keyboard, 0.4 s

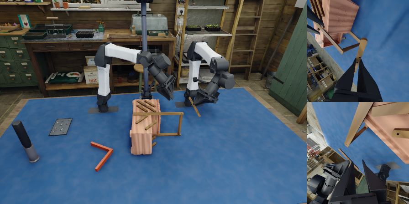R 104 535 849, 66 73 -15, -55 62 56, 24. L 243 564 844, -49 80 -33, 76 58 28, 11. Camera 744, 1 55 83, 100 -2 0

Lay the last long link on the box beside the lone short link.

R> d44 r5 w28 k14 q19 l3 L> x4
